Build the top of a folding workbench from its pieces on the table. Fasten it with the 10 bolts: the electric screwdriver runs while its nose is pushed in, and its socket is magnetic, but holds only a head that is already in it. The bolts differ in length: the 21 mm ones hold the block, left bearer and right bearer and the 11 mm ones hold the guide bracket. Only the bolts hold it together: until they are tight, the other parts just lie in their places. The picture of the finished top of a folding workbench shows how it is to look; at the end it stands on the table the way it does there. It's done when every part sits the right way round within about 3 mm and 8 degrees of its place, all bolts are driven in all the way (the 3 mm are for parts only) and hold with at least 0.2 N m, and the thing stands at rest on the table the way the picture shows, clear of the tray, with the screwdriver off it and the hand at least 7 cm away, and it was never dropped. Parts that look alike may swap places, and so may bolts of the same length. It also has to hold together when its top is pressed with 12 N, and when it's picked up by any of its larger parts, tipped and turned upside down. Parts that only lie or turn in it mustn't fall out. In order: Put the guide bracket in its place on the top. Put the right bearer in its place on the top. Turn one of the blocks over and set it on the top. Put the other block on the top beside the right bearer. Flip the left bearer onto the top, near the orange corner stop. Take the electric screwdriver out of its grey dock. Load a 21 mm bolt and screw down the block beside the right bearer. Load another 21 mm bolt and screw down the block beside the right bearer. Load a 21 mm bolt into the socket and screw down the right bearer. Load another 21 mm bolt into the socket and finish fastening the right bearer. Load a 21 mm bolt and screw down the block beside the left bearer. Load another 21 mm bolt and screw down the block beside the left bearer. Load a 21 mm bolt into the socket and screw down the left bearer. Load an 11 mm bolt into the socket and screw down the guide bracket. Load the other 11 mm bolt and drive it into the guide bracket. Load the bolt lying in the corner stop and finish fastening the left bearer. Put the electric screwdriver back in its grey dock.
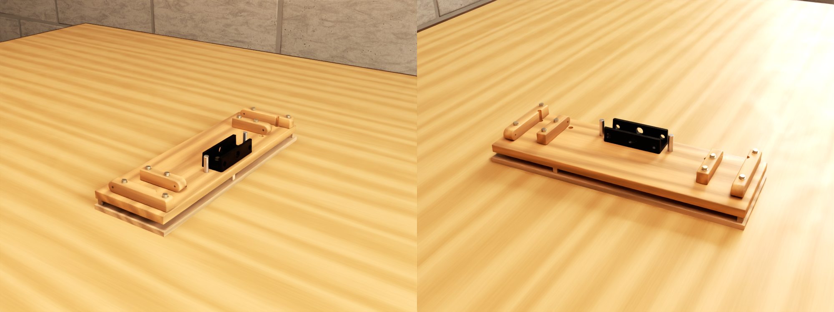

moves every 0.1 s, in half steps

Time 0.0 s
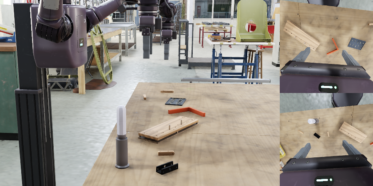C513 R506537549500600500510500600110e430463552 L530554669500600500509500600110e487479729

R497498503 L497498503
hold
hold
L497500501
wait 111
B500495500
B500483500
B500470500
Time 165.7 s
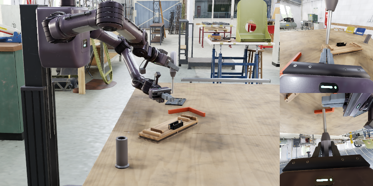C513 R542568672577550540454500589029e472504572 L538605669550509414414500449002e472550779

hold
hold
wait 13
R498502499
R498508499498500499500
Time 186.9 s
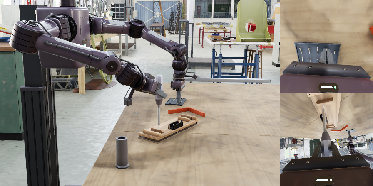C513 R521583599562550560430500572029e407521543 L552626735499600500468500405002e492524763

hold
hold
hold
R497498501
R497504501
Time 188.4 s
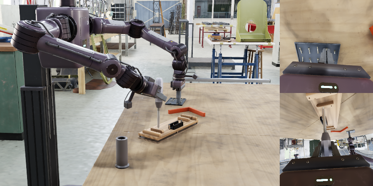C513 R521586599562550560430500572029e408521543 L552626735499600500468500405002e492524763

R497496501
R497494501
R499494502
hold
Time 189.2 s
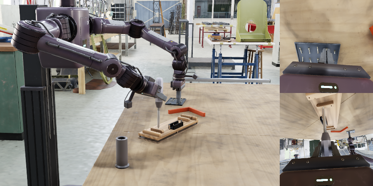C513 R521586599562551560430500572029e408521543 L552626735499600500468500405002e492524763

R497500501
hold
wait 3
R497498501
R499496502
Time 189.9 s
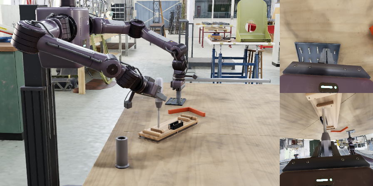C513 R521586599562550560430500572029e408521543 L552626735499600500468500405002e492524763

R499494502
hold
hold
R499498504
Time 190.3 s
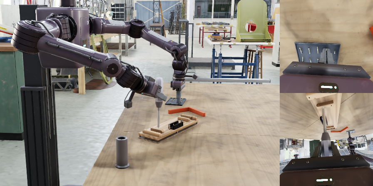C513 R521586599561551560430499572029e408521543 L552626735499600500468500405002e492524763

hold
R497500501
R496500501
hold
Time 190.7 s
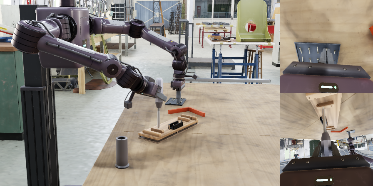C513 R521586599562551560430500572029e409521543 L552626735499600500468500405002e492524763

R497498501
hold
hold
hold
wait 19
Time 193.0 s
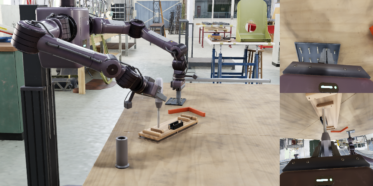C513 R521586599562550560430500572029e409521543 L552626735499600500468500405002e492524763

hold
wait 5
R497500501 L497496503
R496502501 L497480501498500499500
R492506500 L497460491495502496500
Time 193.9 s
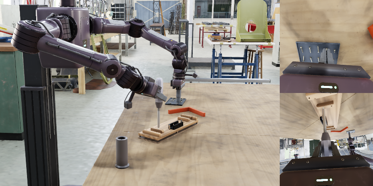C513 R521586599562550560430500572029e408521543 L552623735500600499468499405002e491523764

R492510500 L490452470488506492500e485472527
R492512500 L488454452479512485500
L486462437468520475500
R494510500 L484470428458526468500
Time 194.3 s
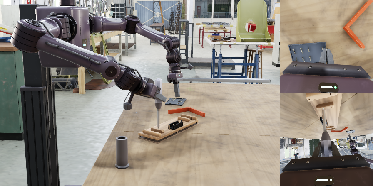C513 R521587599562549561430500572029e408520543 L550615725510598484459489410002e485519775

L484476424453528462500
L484482422454526459500
R496510499 L483484419457524457500
L483484419457522455500
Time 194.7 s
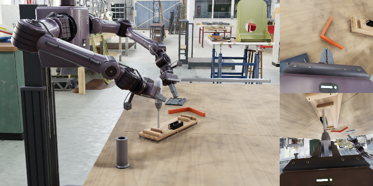C513 R521587599562549561430501572029e409520543 L546611706532577445434477429002e472525788

R494510498 L484484422458520452500
L484486424459518450500
L484488424460516448500
R494510500 L482488421462512446500
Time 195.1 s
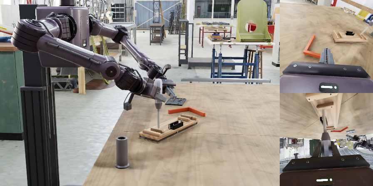C513 R521587599562549561430501572029e409520543 L543608691544546423419483443002e467534790

L482486423467508450500e519564464
L483488428471506458500
L484492436480504469500
L488494450489500482500
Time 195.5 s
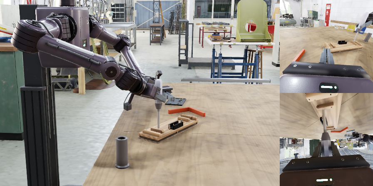C513 R521587599562549561430501572029e409520543 L539605673550512414414499450002e471547782

R494510500 L492494464494500492500
L494496477
R494510498 L495498490
L497498497
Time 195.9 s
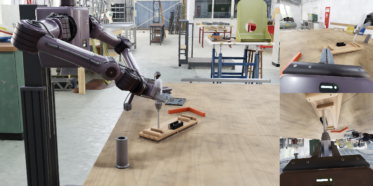C513 R521587599562549561430500571029e409520543 L538605669550510414414500450002e472550779

R496510501
hold
R494510500
R494510500
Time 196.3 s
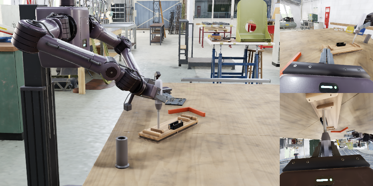C513 R521588599562549561430500572029e409520543 L538605669550510414414500450002e472550779

hold
hold
hold
hold
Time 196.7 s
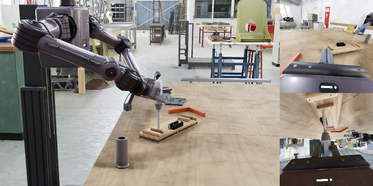C513 R521588599562549561430500572029e409520543 L538605669550510414414500450002e472550779

R494510500
hold
R494510500
hold
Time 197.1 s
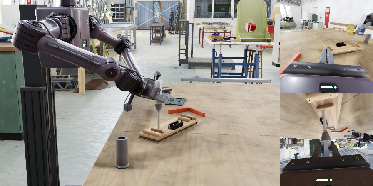C513 R521588599562549561430501572029e409520543 L538605669550510414414500450002e472550779

hold
R496510501
hold
hold
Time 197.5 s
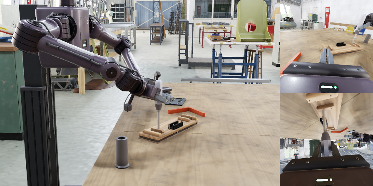C513 R521588599562550561430500572029e409520543 L538605669550510414414500450002e472550779

hold
hold
hold
R494510498
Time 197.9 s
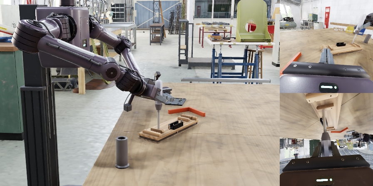C513 R521588599562550561430500572029e409520543 L538605669550510414414500450002e472550779

hold
hold
hold
hold
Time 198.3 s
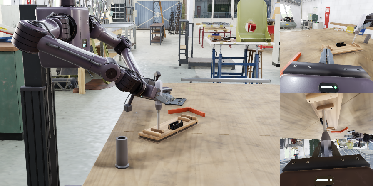C513 R521589599562549561430500572029e409520543 L538605669550510414414500450002e472550779

hold
hold
hold
hold
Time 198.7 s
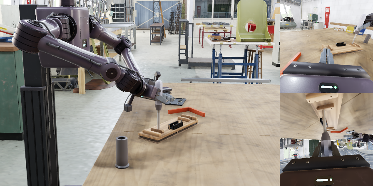C513 R521589599562549561430500571029e410520543 L538605669550510414414500450002e472550779

hold
hold
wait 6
R497504503496500505500
R502500507494500506500
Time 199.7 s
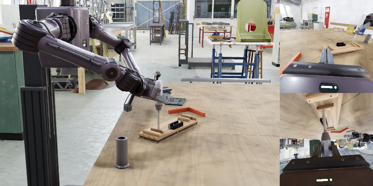C513 R521588599562550561430500572029e410520543 L538605669550510414414500450002e472550779

R509502513488500511500
R513504519483500514500
R516508522478500516500
R518510524476502518500
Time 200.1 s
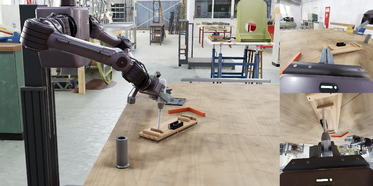C513 R524589602557562555430501571029e418519543 L538605669550510414414500450002e472550779

R516512524476502516500
R514510521479500514500
R510500516486500510500
R505484510
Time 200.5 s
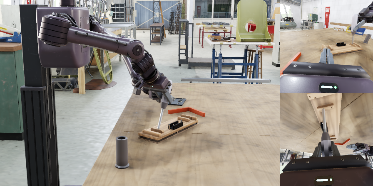C513 R528591607547578542430504571029e431515545 L538605669550510414414499450002e472550779

R505466518
R506456535
R509456559506500495500
R514460576509500492500
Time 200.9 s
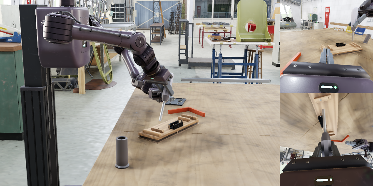C513 R530583614548576543430504571029e434514546 L538605669550510414414500450002e472550779

R514462584511502491500e540488514
R511462587512502489500
R510464589512500487500
R511468587514500488500
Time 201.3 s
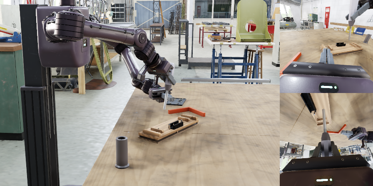C513 R533577631553570548431503572029e442512549 L538605669550510414414500450002e472550779

R513468586514502488500
R513468586514502490500e550496528
R511468587514500490500
R511468587514500490500
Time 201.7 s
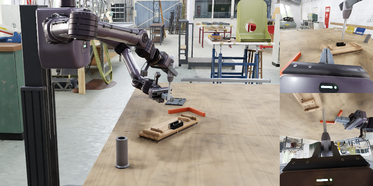C513 R537570650560559554432501573029e453512554 L538605669550510414414500450002e472550779

R510474583511502491500
R511480574509502492500e552500541
R509492559506500495500
R506504542
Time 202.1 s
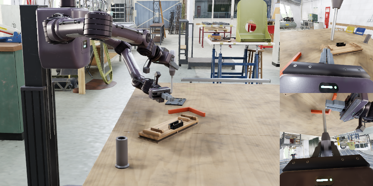C513 R541566669563551558433500574029e464513562 L538605669550510414414500450002e472550779

R503510524
R500514508
R499510497501500498500
R497502497
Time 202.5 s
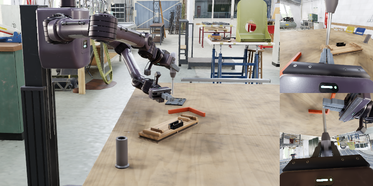C513 R542569672564551558433500574029e467515565 L538605669550510414414500450002e472550779

hold
hold
hold
hold
R496498499
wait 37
R498498499
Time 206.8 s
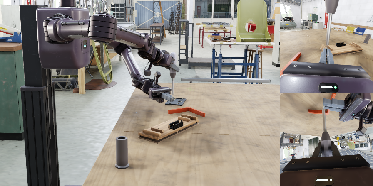C513 R541569672564551558433500574029e466515564 L538605669550510414414500450002e472550779

R498504499499500502500
R497510501
R497508501
R498504499
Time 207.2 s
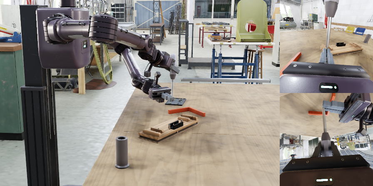C513 R541571673563551558433500574029e467516565 L538605669550510414414500450002e472550779

R498502499
R496502499
hold
R496500499
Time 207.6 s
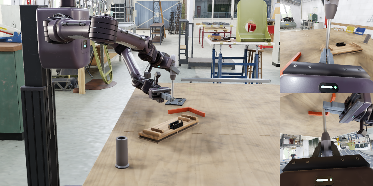C513 R541572673563551558433500574029e467516565 L538605669550510414414500450002e472550779

hold
R496500499
hold
hold
hold
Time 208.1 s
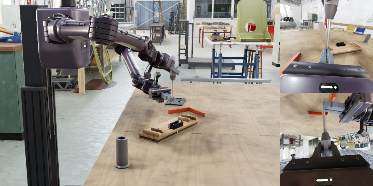C513 R541572673564551558433500574029e467516565 L538605669550510414414500450002e472550779

hold
hold
hold
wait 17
R499500497499508502500 L498498499500492500500
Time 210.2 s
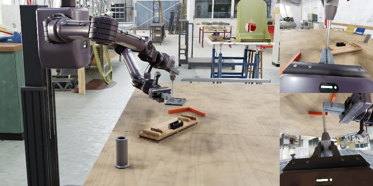C513 R542572673564551557433500575029e467516565 L538605669551510414414500449002e472550779

R499502496499522502500 L498498499501476498500
R500502494500532500500 L499496502501466498500
R498500493500536500500e525502529 L499496502498464499500
R499500496500526500500 L500496500498476499500e498524485
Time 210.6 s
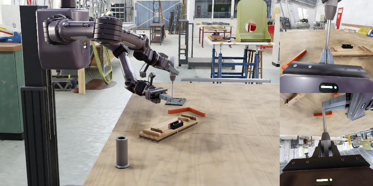C513 R542573671575552541452500588029e471517569 L538605669569510429428500430001e470556778

R498500499500506500500 L502496501498494499500
R497500501500488500500 L501496498499514497500
R495504503499472502500 L497498497501528498500
R494500505499466502500 L497494497500534500500
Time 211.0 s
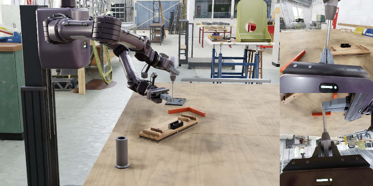C513 R542573672570551550442500581029e470516568 L538605669560510421420500440000e470554779

R492498504499464502500 L495494496500536500500
R492500504500464500500 L494496498498536499500
R492500504500464500500 L496496499498536499500
R493498502500466500500e499494497 L497496497500534500500
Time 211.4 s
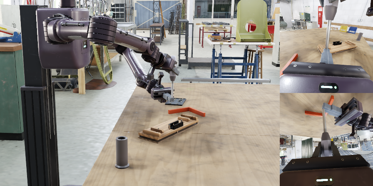C513 R541573673553551567422500562029e466517564 L538605669536510407407499464000e473549779

R493498502500470500500 L498494499501530498500e522488484
R496500501500482500500e505496506 L498496499501518498500
R498502499499500502500 L496498499500500500500
R501496498498516499500 L500490500498484499500
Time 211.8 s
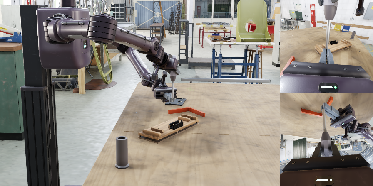C513 R541573673547552571417499556029e466515564 L538605669528510405404500472002e476547777

R499500497498528499500 L498496499498472499500
R501500496500532500500 L499496502499468497500
R499500496502530501500 L501496503500470500500
R499500496502522501500 L501498503500480500500
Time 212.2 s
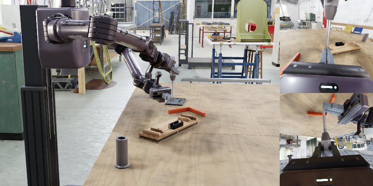C513 R541572673562551559431500572029e467516564 L538605669548511413413499451002e472550779

hold
L500498500498498499500
hold
hold
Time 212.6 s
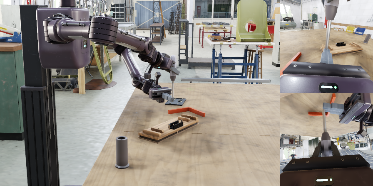C513 R541573673563551558433499574029e467517565 L538605669550510414414499450000e471551779

hold
R496500499500500500500
hold
L498496499
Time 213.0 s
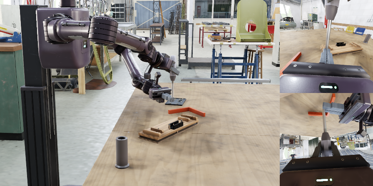C513 R541573672563551558432499574029e467517565 L538605669550510414413499450001e471551779

hold
hold
hold
hold
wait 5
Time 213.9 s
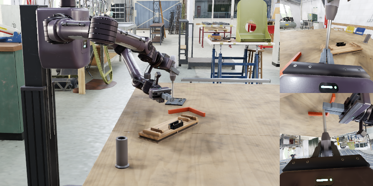C513 R541573672563551558433499574029e467517565 L538605669550510414413499450002e471551779

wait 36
L498498499500500500514
L498498499500500500511
hold
hold
hold
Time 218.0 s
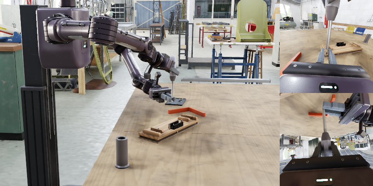C513 R541573672563551558432499574029e467517565 L538605669550510414413499450013e472551779

hold
L495496503
L487496515
R499496497 L482498532
R501494484 L480502552504498508500
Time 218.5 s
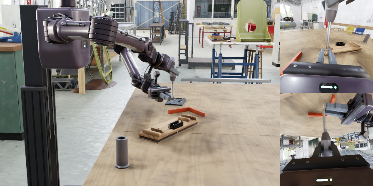C513 R541573672563551558432499574029e467517565 L537605672550510414413499450013e469549782

R501492469 L485504571512498516500
R491494449e468494469 L492508579520496531500
R479498431 L501512580526494544500
R471498418 L503512578531492549500
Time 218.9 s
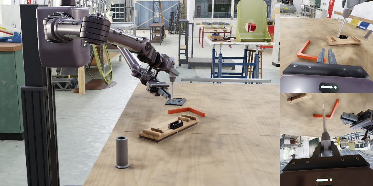C513 R540573662563551558433499574029e459516558 L535606690548533419417487446013e462537792

R465500410500498500500 L504510576533488550500
R464500407 L506508577535486549500
R463502409500498500500 L507510580535484549500
R463502409 L511512581536480547500
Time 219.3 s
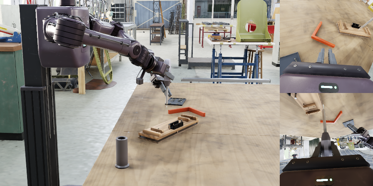C513 R532573641562551559432499573029e438518547 L537609708537568437431475432013e460527796

R463500409500498500500 L509514578538478545500
R463502409 L509514578541476544500
R463502409500498500500 L510512576542474540500
R463502411e416514495 L509514574543472538500e572478449
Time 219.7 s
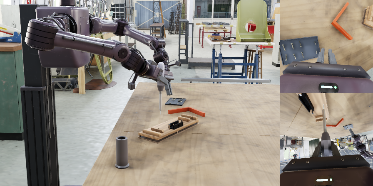C513 R524574624562551559431499572029e417519543 L539612723522590463451477416013e469523790

R465504418 L508516576542474534500
R471508432 L510518576538478526500
R479510447499498497500e465508504 L507526567530482520500
R487518469 L506534550519488512500
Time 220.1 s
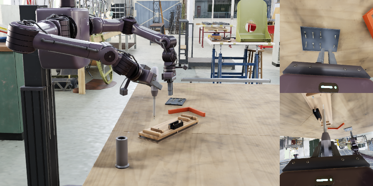C513 R517577606561551560430500572029e403521544 L542617742503600495473496404013e480521780

R492520485500500500500 L503538530510496507500
R495516494 L502530513
R499512497 L499520504
L497510501501500498500
